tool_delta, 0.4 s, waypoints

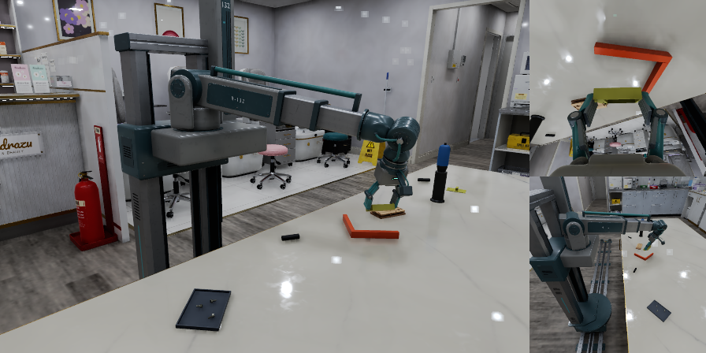R 334 341 946, -5 94 35, -99 0 -14, 67. Base. Camera 425, 0 27 96, 100 0 0

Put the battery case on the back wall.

R435397535485450476491
